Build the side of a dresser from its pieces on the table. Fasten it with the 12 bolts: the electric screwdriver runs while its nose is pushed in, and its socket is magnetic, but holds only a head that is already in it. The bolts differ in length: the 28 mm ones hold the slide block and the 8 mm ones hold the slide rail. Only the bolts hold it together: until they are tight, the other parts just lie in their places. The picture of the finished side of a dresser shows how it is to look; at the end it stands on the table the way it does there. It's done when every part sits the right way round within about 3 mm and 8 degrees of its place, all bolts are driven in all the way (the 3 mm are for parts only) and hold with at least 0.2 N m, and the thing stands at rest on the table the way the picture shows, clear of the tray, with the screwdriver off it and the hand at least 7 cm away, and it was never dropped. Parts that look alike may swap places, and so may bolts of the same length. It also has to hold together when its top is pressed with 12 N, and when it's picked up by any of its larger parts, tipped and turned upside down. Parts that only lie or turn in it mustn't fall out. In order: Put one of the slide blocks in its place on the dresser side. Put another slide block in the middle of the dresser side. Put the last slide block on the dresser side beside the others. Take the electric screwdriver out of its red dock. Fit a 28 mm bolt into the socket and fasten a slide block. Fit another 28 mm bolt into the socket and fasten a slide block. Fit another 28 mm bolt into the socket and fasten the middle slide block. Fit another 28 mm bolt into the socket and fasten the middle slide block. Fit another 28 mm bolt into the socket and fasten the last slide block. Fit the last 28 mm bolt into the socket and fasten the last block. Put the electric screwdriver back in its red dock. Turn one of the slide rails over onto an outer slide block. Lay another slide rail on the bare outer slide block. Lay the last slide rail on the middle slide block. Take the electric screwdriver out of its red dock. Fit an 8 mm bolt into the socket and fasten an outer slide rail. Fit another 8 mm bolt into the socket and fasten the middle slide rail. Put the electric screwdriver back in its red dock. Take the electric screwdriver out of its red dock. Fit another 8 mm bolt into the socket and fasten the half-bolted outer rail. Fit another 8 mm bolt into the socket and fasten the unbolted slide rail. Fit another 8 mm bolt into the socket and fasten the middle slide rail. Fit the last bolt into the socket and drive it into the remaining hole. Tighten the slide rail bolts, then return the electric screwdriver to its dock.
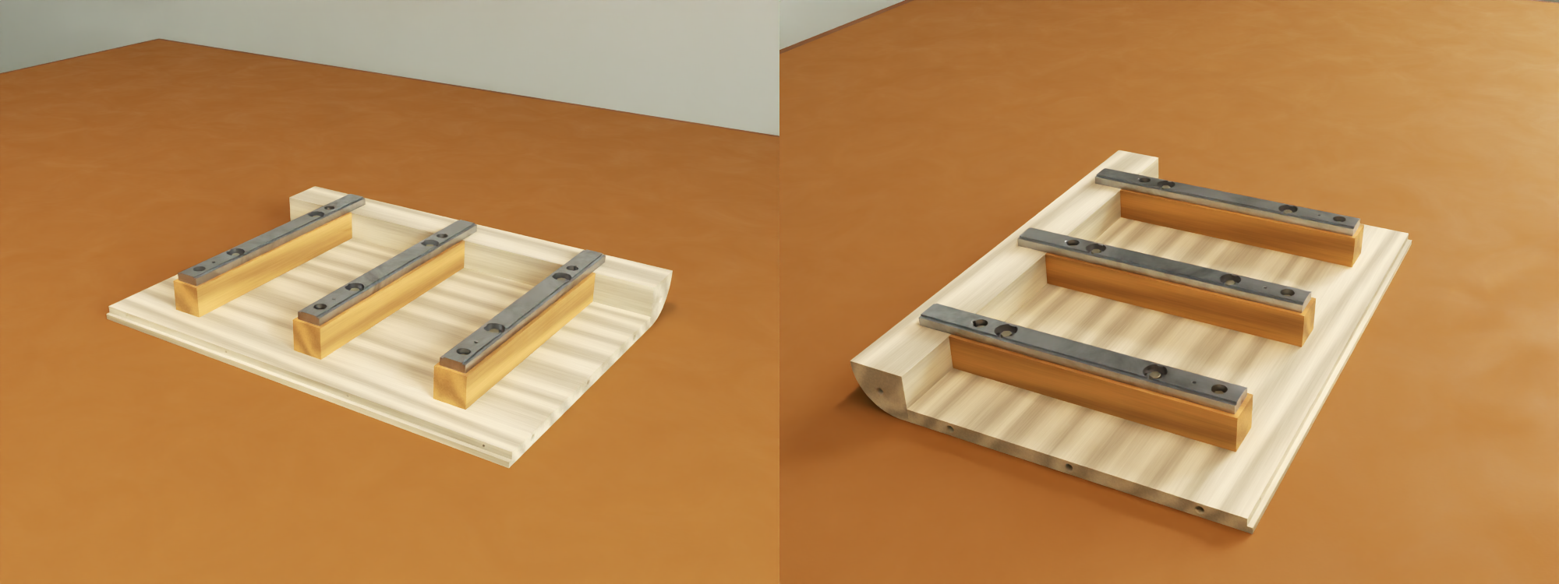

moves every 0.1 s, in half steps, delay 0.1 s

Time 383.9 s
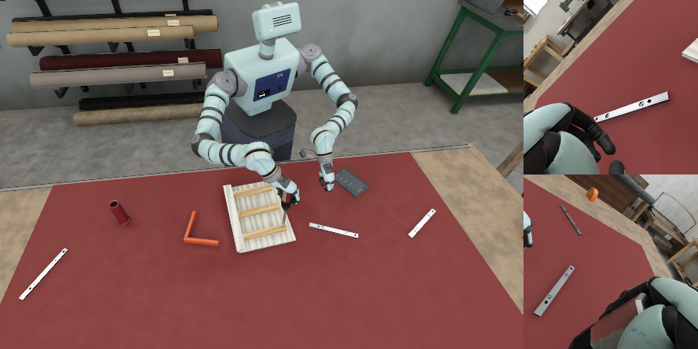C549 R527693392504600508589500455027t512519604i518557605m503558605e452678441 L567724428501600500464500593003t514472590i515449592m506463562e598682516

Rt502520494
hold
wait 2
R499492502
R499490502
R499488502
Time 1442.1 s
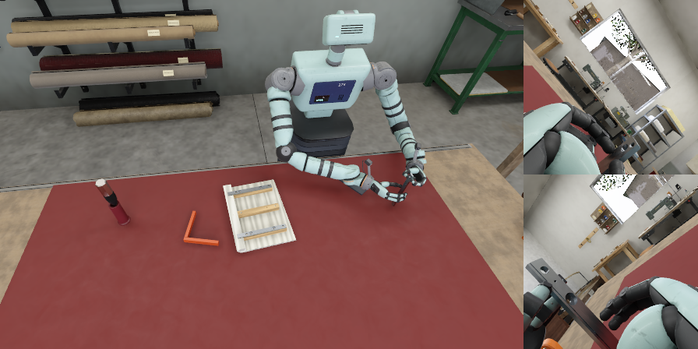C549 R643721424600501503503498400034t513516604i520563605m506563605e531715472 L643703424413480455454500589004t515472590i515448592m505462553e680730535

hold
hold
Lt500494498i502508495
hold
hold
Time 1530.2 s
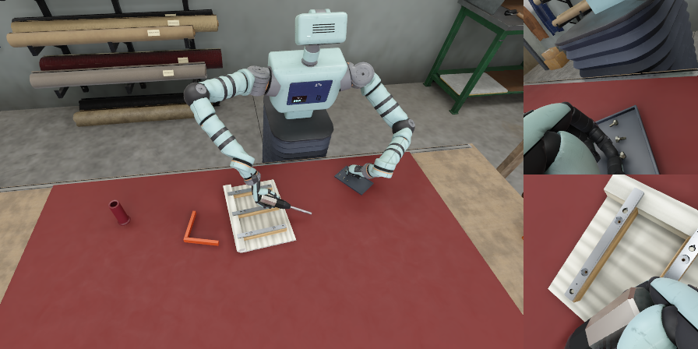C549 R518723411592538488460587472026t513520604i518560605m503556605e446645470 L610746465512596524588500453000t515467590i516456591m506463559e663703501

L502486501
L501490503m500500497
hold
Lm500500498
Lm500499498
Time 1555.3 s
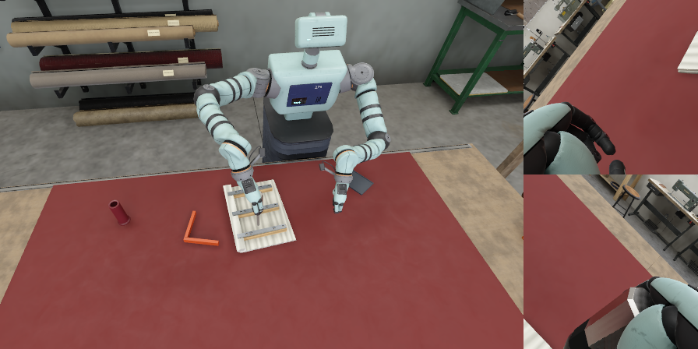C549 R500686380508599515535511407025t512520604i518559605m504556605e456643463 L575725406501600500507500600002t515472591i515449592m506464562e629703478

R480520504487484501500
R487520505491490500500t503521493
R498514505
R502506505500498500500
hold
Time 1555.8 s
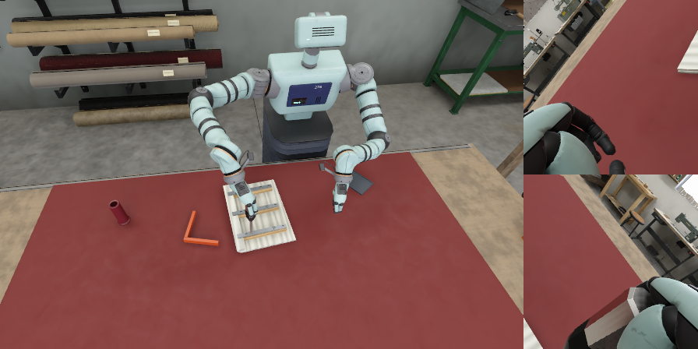C549 R495692380506600505547501412025t513520604i518559605m504556605e450647466 L575726405501600500507500600002t515472591i515449592m506464562e629703478

hold
Rt502521494
hold
L501496503
hold
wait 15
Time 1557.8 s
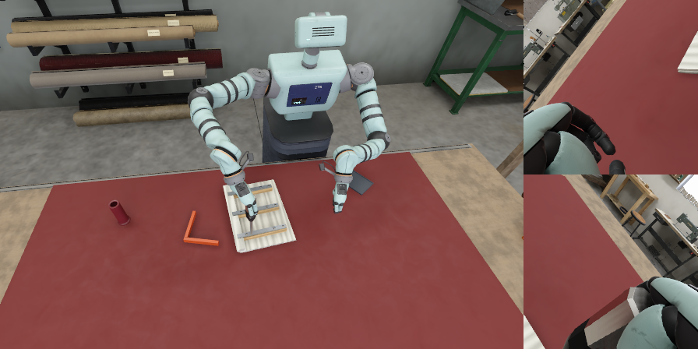C549 R496693380506600505548501412025t513520604i518559605m504556605e450647466 L575725405501600500507500600002t515472591i515449592m506464562e629703478

hold
hold
hold
hold
hold
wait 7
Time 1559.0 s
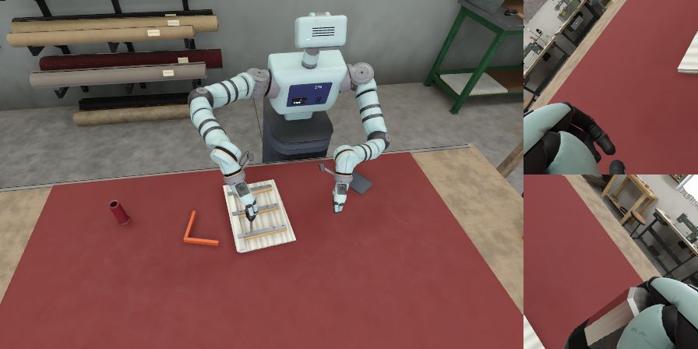C549 R496693380506600505548501412025t513520604i518559605m504556605e450647466 L575725405501600500507500600002t515472591i515449592m506464562e629703478

R501494507e505496498
R500496509m500494498
R501498513
R499506517
R499504513
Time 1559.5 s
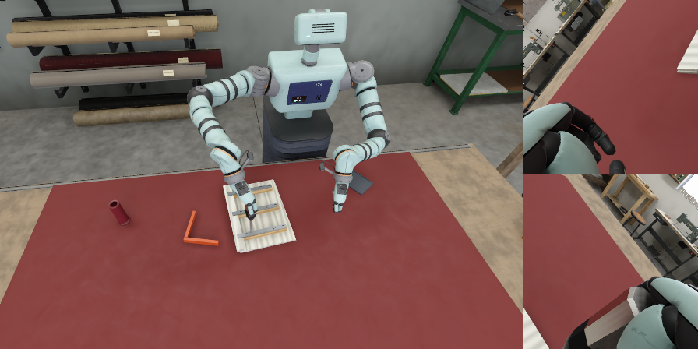C549 R495694382506600505548501412025t513520604i518559605m503556605e450647467 L575726406501600500507500600002t515472591i515449592m506464562e629701479

R501504512
R502502510
R502498505
R503496503
R501496503
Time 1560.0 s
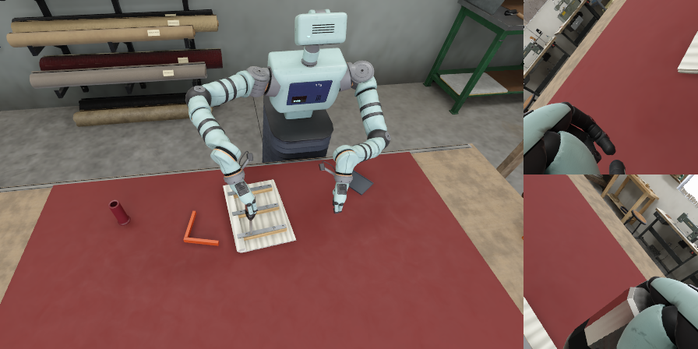C549 R495696383506600505548501412025t513520604i517559605m503555605e448647468 L575725405501600500507500600002t515472591i515449592m506464562e629702479

R501496503
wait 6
R503494503
hold
R503496503
R503498503
R503498503
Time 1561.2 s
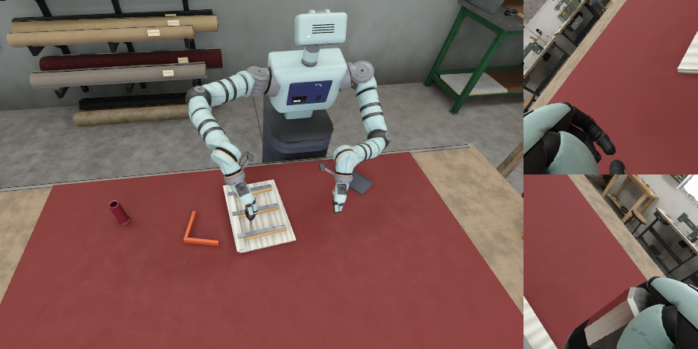C549 R495697383506600505548501412025t513520604i517559605m503555605e448647468 L575725405501600500507500600002t515472591i515449592m506464562e629702479

R503498503
R503498503
R501498503
R501498503
R501498503
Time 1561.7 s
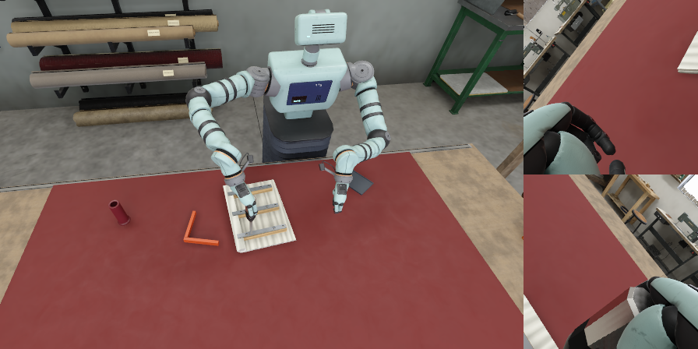C549 R495698383506600505548501412025t513520604i517559605m503555605e448648468 L575725405501600500507500600002t515472591i515449592m506464562e629702479

R501498503
hold
R501494503t501522494
hold
R504494502
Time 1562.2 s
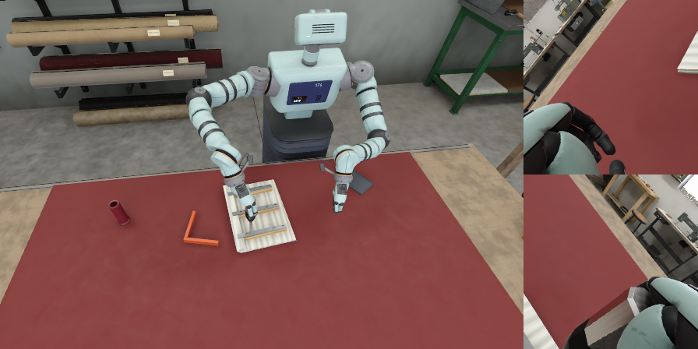C549 R495698383506600505548501412025t513520604i517559605m503555605e448648467 L575725406501600500507500600002t515472591i515449592m506464562e629702479

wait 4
Rt502522493
hold
hold
R503492503t503521493
R502490505
hold
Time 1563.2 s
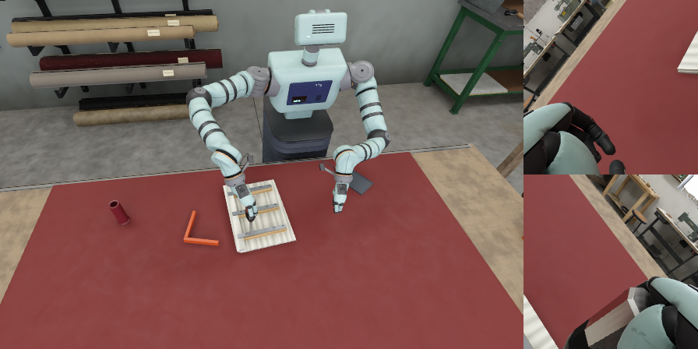C549 R495698383506600505548502412025t512520604i517559605m503556605e448648467 L575726405501600500507500600002t515472591i515449592m506464562e629702479

hold
hold
R503492503
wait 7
R502494505
hold
R502496505
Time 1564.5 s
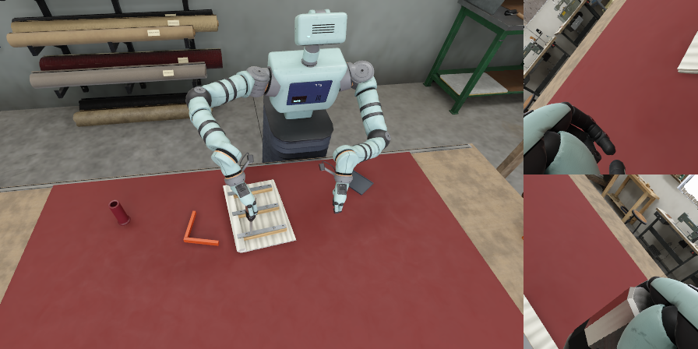C549 R495698383506600505548501412025t513520604i517559605m503556605e448648468 L575725405501600500507500600002t515472591i515449592m506464562e629702479

hold
R501498503
hold
R502496505
hold
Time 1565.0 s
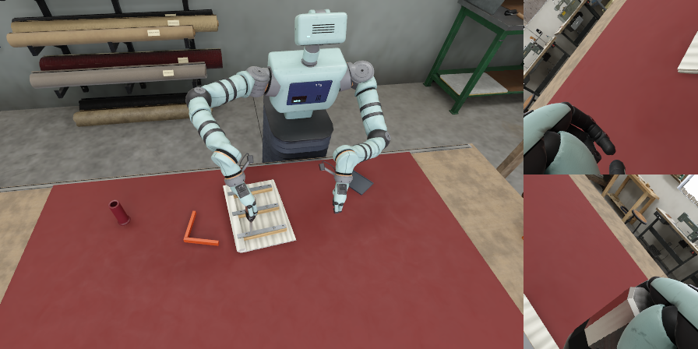C549 R495698383506600505548501412025t513520604i517559605m503556605e448648468 L575725405501600500507500600002t515472591i515449592m506464562e629702479

R500498504
hold
R501494503
hold
hold
R503494503
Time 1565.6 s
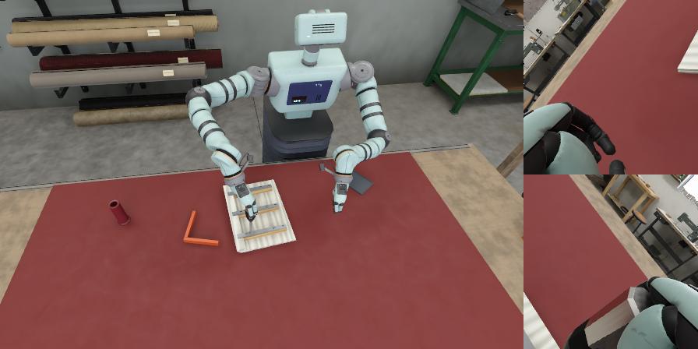C549 R495698383506600505548501412025t513520604i517559605m503556605e448648468 L575726405501600500507500600002t515472591i515449592m506464562e629702479

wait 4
Rt502520494m501494498
R503500503t502518495i499485495
R503506503t502517495m501495498
R501510503t502517496i499486496
R501514503t502516496i500487497m500496499
R501516503
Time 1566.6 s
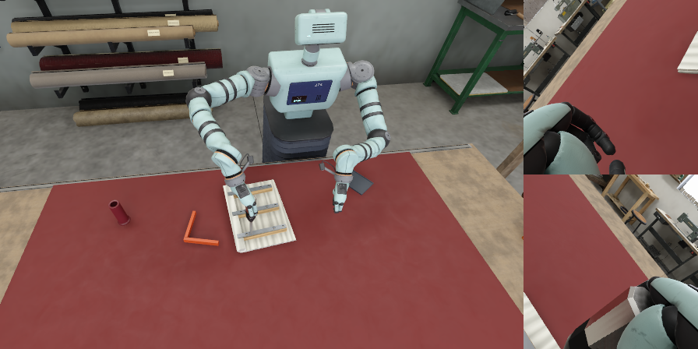C549 R495700384507600504548501412026t513519604i517559605m504555605e448649468 L575725406501600500507500600002t515472591i515449592m506464562e629702479

R501516503
R501520503t501515497
R499520502
R499522502t501516496i500489497m500496498
R499524502
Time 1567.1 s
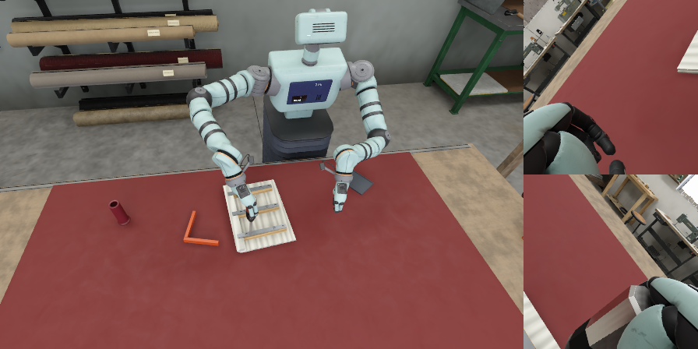C549 R496700384507600504548500412026t512519604i518559605m503555605e448649467 L575725406501600500507500600002t515472591i515449592m506464562e629701479

hold
hold
hold
hold
hold
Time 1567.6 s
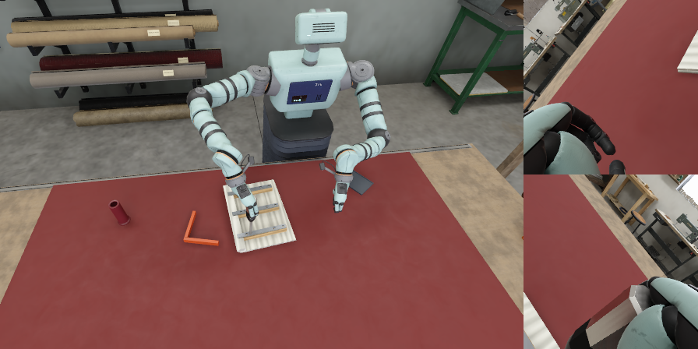C549 R496700384506600504548500412026t512519604i518558605m503555604e448649467 L575725406501600500507500600002t515472591i515449592m506464562e629701479

hold
Re492554499
hold
hold
hold
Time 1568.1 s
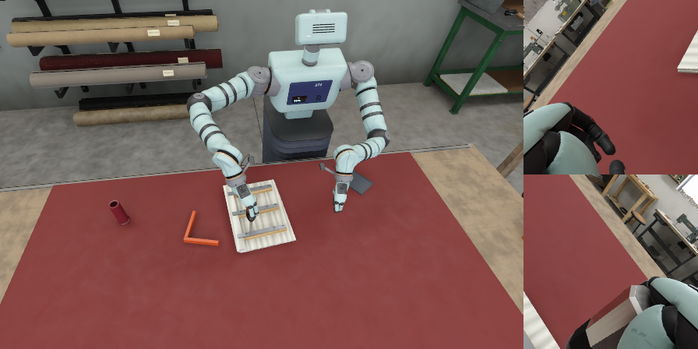C549 R496700384506600504548500412025t512519604i518558605m503555604e447655467 L575725406501600500507500600002t515472591i515449592m506464562e629702479

R497522503502500501500
hold
hold
hold
hold
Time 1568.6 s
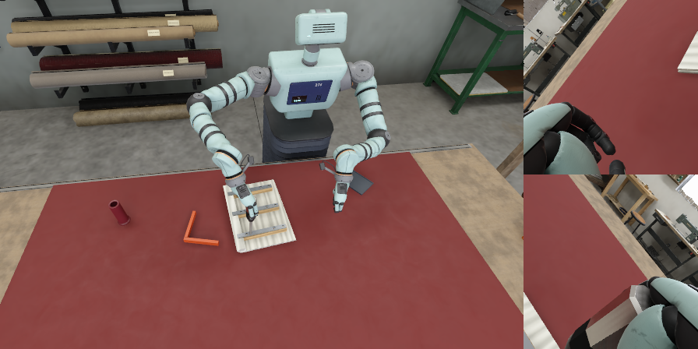C549 R496700384507600503548500412025t512519604i518559605m503555604e447655467 L575725406501600500507500600002t515472591i515449592m506464562e629702479

hold
hold
hold
hold
hold
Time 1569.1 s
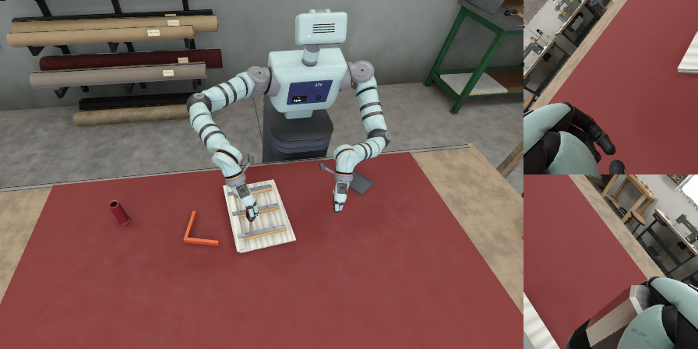C549 R496700384507600503548500412025t512519604i518559605m503555604e447655467 L575725406501600500507500600002t515472591i515449592m506464562e629702479

hold
hold
hold
hold
hold
